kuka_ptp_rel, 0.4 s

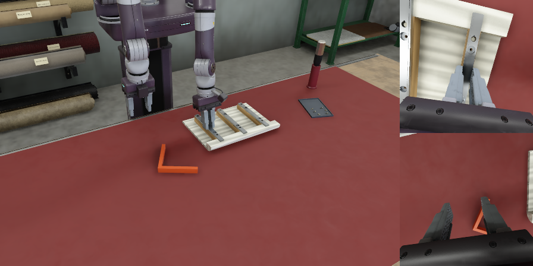R joints 8 59 -11 112 -2 28 -6, 430 -244 926, -14 0 -99, -1 100 0, 52. L joints -27 59 32 71 -28 10 -125, 467 6 806, 17 1 -99, 2 -100 0, 16. Torso joints 807. Base. Camera 1406 -552 1543, -71 39 -58, 48 88 1

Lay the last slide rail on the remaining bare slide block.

R: PTP_REL {A1 0.05, A2 -0.04, A3 0.03, A4 0.09, A5 0.02, A6 -0.09, A7 -0.07}
L: PTP_REL {A1 -0.22, A2 -4.46, A3 4.03, A4 0.33, A5 -4.44, A6 -0.62, A7 4.24}
L: GRIP(0.0)
